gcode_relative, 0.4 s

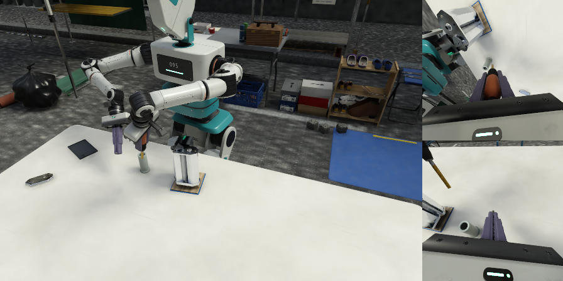R 497 -69 121, 55 47 -69, 42 -87 -25, 2. L 537 146 270, -25 -43 -87, 96 3 -29, 29. Base. Camera 1114 838 887, -68 -45 -58, -54 84 -2

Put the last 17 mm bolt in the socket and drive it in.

T1 G91 G1 X-1.1 Y52.0 Z7.4 A-2.8 B-6.6 C14.1 S0.1
T2 G91 G1 X0.0 Y0.0 Z0.0 A0.0 B0.0 C0.0 S19.4
